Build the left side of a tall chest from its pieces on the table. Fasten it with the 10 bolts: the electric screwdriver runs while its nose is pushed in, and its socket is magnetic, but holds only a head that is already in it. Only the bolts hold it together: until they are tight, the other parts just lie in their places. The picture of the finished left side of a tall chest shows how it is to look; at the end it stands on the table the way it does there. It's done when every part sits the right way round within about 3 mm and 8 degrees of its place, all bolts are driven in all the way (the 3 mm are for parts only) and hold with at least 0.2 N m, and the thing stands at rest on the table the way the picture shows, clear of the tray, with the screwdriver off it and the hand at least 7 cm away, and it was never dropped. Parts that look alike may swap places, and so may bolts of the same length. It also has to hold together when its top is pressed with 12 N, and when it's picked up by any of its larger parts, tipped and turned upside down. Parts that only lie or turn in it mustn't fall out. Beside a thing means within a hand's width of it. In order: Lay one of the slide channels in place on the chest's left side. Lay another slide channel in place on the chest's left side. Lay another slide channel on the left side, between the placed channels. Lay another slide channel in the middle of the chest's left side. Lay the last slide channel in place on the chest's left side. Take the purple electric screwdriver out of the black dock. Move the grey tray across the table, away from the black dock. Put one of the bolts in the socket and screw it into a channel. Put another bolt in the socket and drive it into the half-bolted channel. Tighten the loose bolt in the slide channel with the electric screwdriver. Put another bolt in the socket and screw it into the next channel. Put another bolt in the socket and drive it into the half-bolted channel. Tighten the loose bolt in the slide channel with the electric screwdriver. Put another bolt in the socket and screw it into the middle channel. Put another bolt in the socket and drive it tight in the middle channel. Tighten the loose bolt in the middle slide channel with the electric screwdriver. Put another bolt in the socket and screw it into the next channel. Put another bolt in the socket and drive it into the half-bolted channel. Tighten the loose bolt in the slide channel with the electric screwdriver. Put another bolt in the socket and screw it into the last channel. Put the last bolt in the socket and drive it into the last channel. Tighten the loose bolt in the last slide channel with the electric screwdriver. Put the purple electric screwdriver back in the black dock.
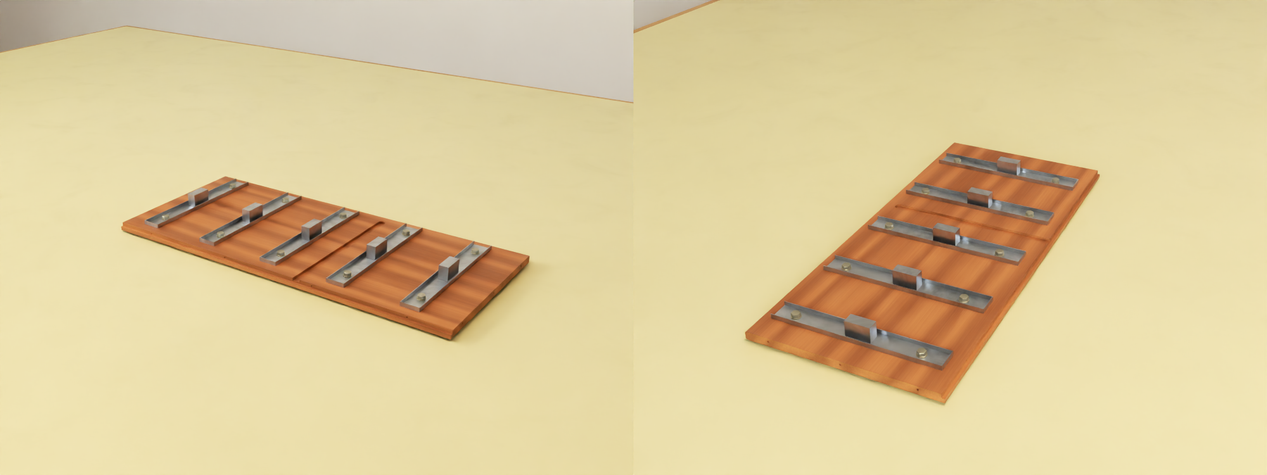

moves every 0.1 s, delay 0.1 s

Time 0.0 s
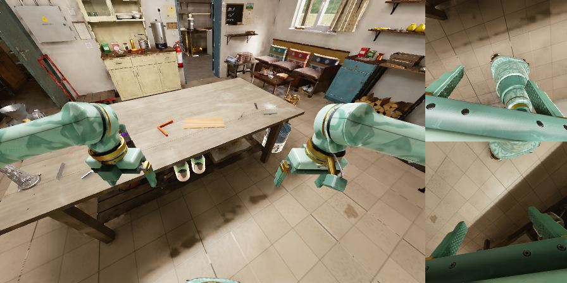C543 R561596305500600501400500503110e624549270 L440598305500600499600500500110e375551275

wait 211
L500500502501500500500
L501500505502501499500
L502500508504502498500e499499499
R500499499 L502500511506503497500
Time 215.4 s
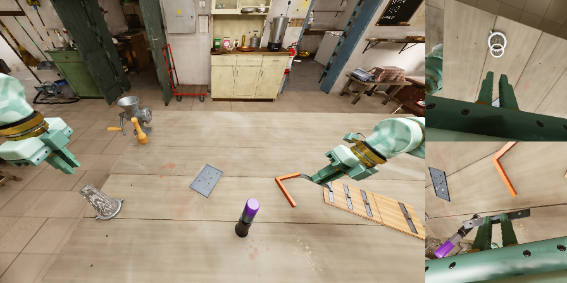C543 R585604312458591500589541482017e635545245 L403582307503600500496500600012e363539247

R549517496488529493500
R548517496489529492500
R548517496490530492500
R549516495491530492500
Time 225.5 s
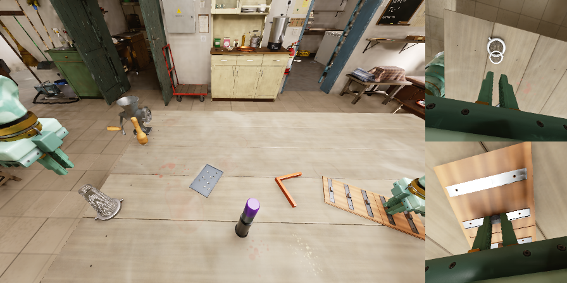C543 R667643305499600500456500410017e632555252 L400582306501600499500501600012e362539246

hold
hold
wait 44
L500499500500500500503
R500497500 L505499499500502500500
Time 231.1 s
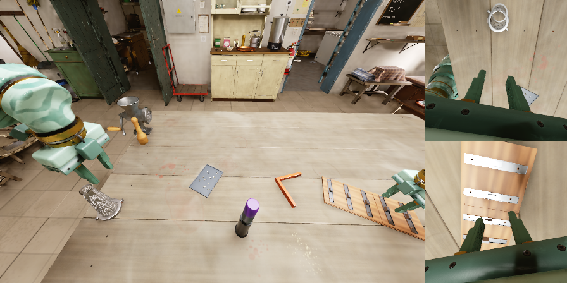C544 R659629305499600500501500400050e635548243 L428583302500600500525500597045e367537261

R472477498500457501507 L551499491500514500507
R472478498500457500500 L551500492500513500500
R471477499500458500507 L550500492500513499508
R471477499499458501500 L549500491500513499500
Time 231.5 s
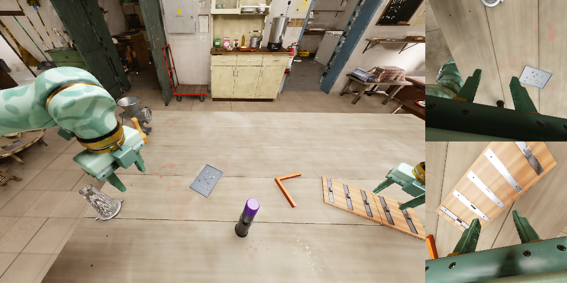C543 R647619304499600499560500420064e637545236 L450583299499600500544501590060e379535278

R471478499499458501507 L550499491500513499508
R471478498500458501500 L551499492500513499500
R472477498500457501508 L552499493500514499507
R472477498500457501500 L552499493500514499500
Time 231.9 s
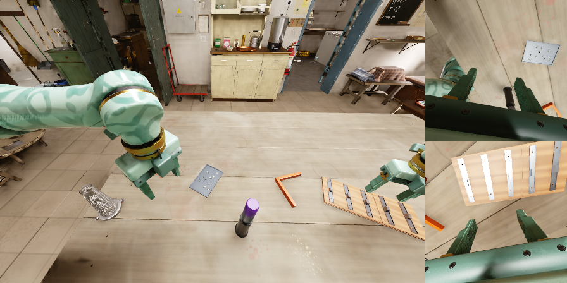C543 R635610304500600499595500470079e637544233 L471583296500600500561500580075e397534294

R472477499500458500507 L553499492500513499508
R471477499499458500500 L552499492500513499500
R472478498499458501507 L551500492500513499508
R472478498500458501500 L550501493500513499500
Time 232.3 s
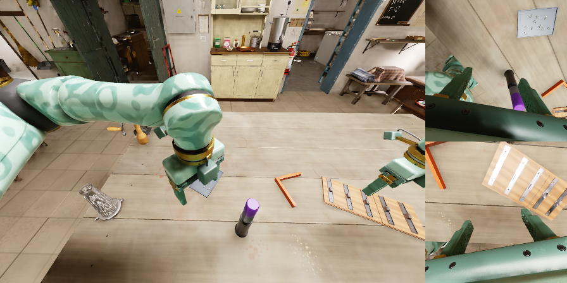C543 R623600304501600498595500533093e637543233 L493583292500600499575501566091e419533303

R473478498500458501507 L551500493500513499506
R472477498499458500500 L550500494500513499500
R471477498499458500507 L549501494500513499503
R472478498500459500500 L539501496501510499500
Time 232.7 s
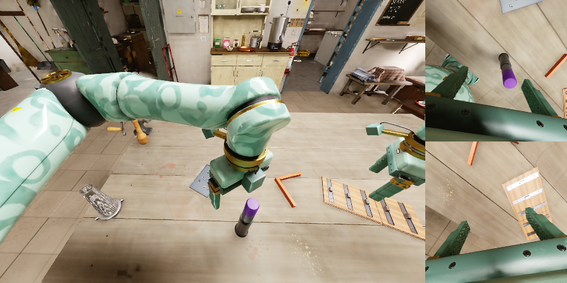C543 R611591303502600499557500582107e637542235 L514583289500600499586501551100e441531305

R474479498500461501500 L526500497501507499500e526501497
R479482498499468501500e498495510 L514499499
R485488500499478500500
R492493499500489500500
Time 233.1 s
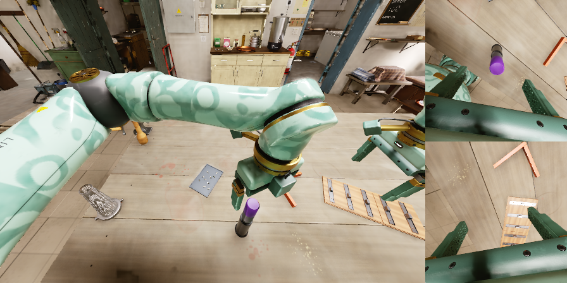C544 R601583303502600500509500600107e636541239 L524583288500600499590500543100e453530304

R497499498500496500500 L500501499500501500500
hold
L500500500500500500500
hold
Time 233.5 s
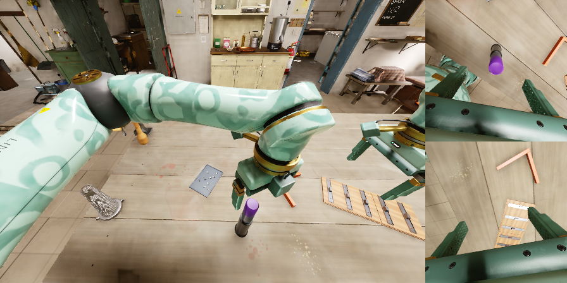C544 R600582303502600500502500600107e636540241 L525584289500600499591500542100e453530304

hold
hold
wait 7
L500500500500500500485
L499505500
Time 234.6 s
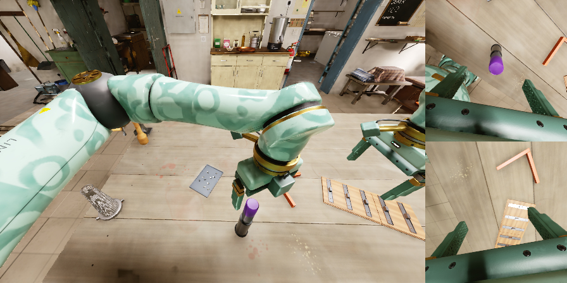C543 R600582303502600500503500600107e636540241 L525584289500600499591500542100e453530304

L499513499500500500469
L499523499
L500530500500500500494
L500534499
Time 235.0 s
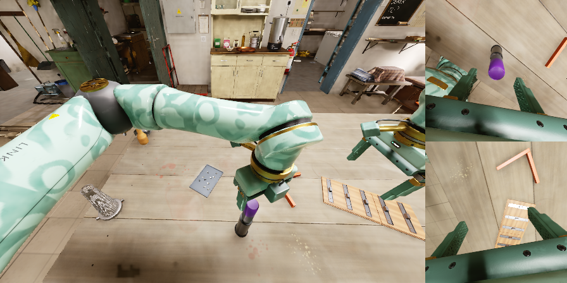C543 R600582303502600500503500600107e636540241 L524591289500600499591500543061e453534305

L500536498500500500497
L499532499
L499525500
L499516500
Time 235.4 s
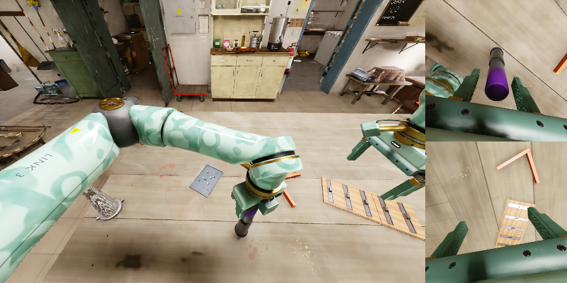C543 R600582303502600500503500600107e636540241 L524606289500600499591501542058e454542305

L500510500e499510500
L500505500
hold
hold
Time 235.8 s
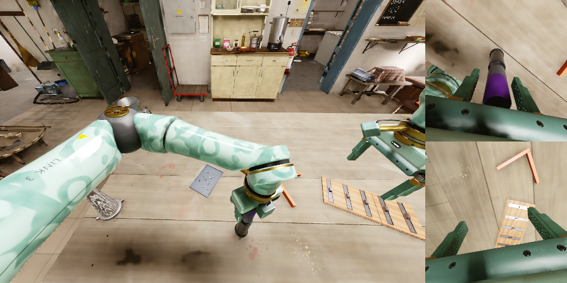C543 R600582303502600500503500600107e636540241 L524610289500600499591501543058e454546305

L500499499500500500460
L500499499500500500460
L500500500501500500460
L499500499500500500490
L499500499500500500490
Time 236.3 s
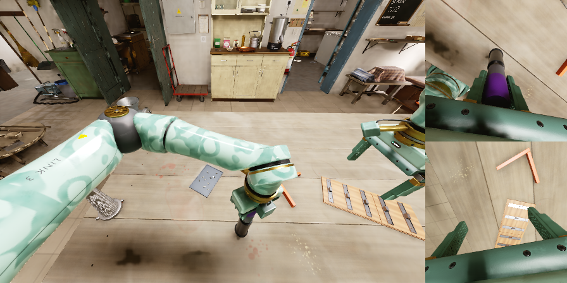C543 R600582303502600500503500600107e636540241 L524609289500600499590500543033e454546305

L499500499500500500490
hold
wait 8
L499499500
L499495500
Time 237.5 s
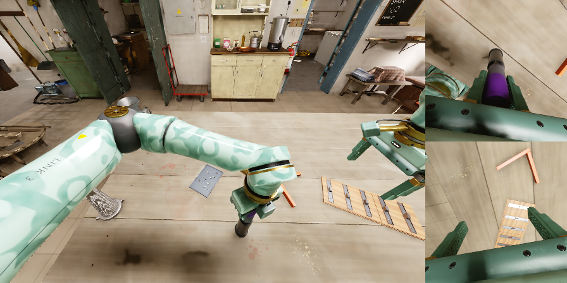C543 R600582303502600500503500600107e636540241 L524609289501600500591499542033e454546305

L499489500
L499480499
L500472499
L500466499
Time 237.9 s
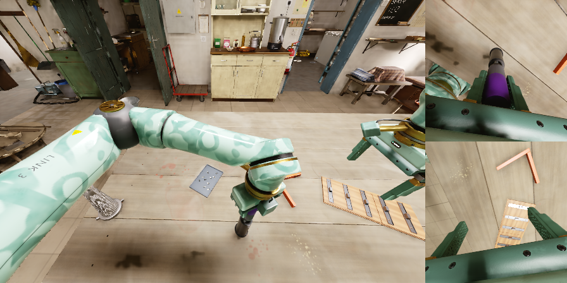C543 R600582303502600500503500600107e636540241 L524604288500600499591500542033e454543305

L500462500
L500461500
L500462499
L500464499e500481497
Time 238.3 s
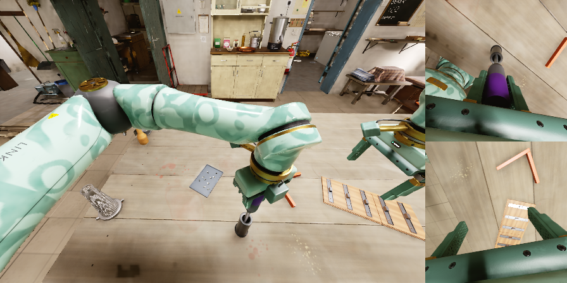C543 R600582303502600500503500600107e636540241 L524588289500600499591500542033e453533304

L499467499
L499476499
L500485499
L500493499
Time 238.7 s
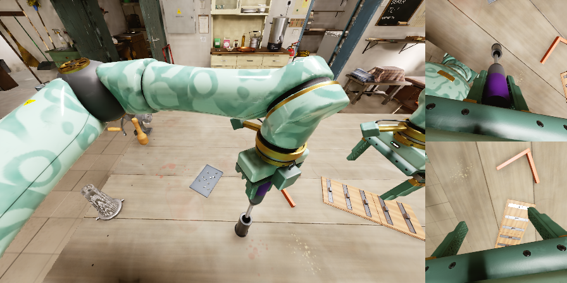C543 R600583303502600500503500600107e636540241 L524577288500600499591500542033e453526303

hold
hold
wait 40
R497500501500499500500 L498498500500499500500
R491503503500498500500 L492497502500498500500
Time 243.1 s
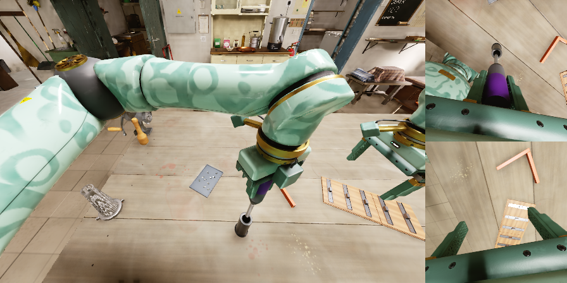C543 R600583303502600500503500600107e636540241 L524576288500600499591500542033e453525303

R482507505500495500500 L481496503500495500500
R470512508500492500500 L468495504500492500500
R461515511500490500500 L459494505500490500500
R457517513500488500500 L456493506499489500500
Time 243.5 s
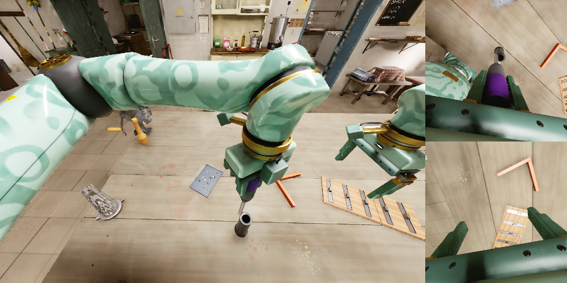C543 R593586305502600500496500600107e634541247 L516575290501600500587500549033e445525304

R457517513500488501500 L455493506499488501500e456502499
R457517513500488501500 L453492505500487501500
R456517514501488500500 L452492505500487501500
R456517514501488500500 L452492505500488501500
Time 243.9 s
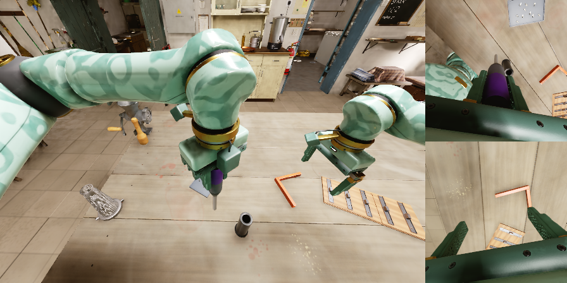C544 R574593311502600499478501598107e628544263 L497572292501600499577500563033e426525303

R456518513500488501500 L453492505500488501500
R457519512500488501500 L455492506500488500500
R457518512501487500500 L455492507499488500500
R457518512501487500500 L454492506499488501500
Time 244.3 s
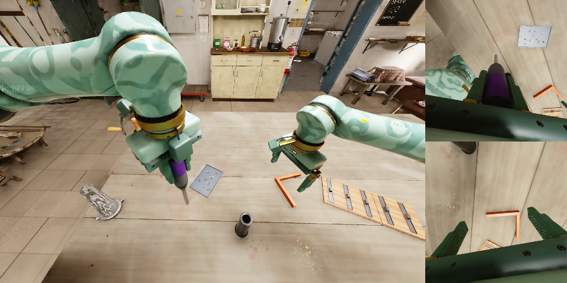C543 R556601316502600500461501592107e617548278 L478569295501600500565499576033e406524297

R456517513501488501500 L453492506500488501500
R456517514500488501500 L454491505500487501500
R457517514500488500500 L454491505500487500500
R457517513501488500500 L454492506500488500500
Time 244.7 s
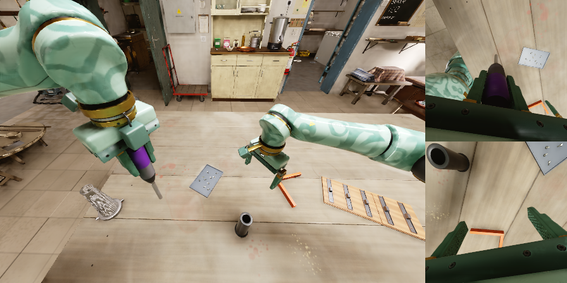C543 R537609322502600500445501583107e602552290 L458566297501600499550500587033e388524285

R457517513501488501500 L453493507500488501500
R457518514501488501500 L453492506500488501500
R457518514501488500500 L454492505500488501500
R456517514501488500500 L454492505500488500500
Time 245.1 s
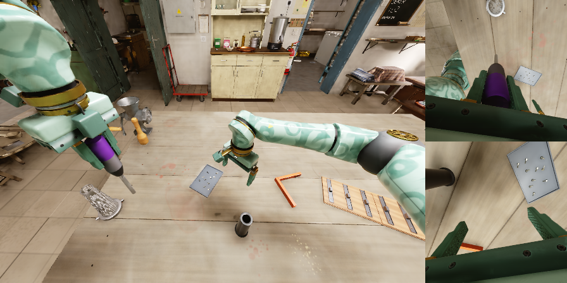C543 R518616328502600500431501572107e584556299 L438563300501600499534500594033e375526270

R456516514501488501500 L455492505500487500500
R459516514501488501500 L455492506500487501500
R464514514501489501500 L455492507500488501500
R474511511501492500500 L456491507500489501500
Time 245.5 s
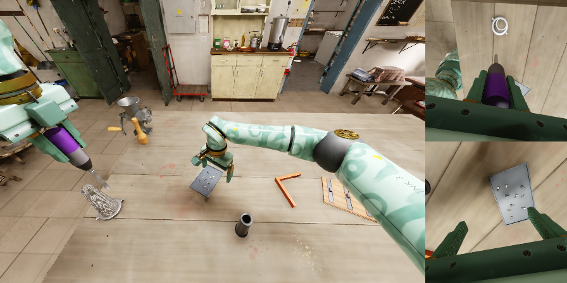C543 R500624333501600501419501559107e564558302 L419561303501600500516500599033e367528257

R484507506501496500500 L460492506500490500500
L471494504500492500500
R500500501 L483496503500495501500
hold
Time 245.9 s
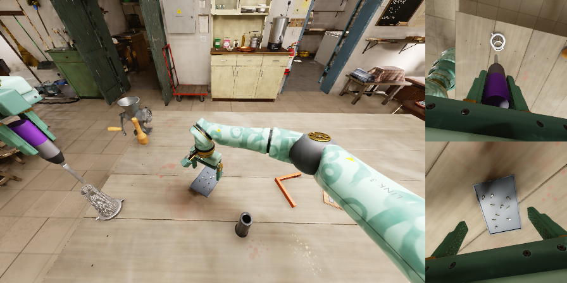C543 R492627336502600501415501553107e554560302 L403558305502600500501500600033e364530250

L499498500
hold
hold
L500498500
hold
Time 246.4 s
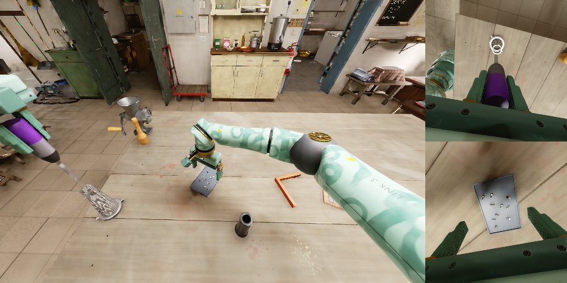C543 R492627336501600502415500553107e554560302 L401558306501600500500500600033e364530250

hold
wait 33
R500500499
R500505501
R500511503e495510496
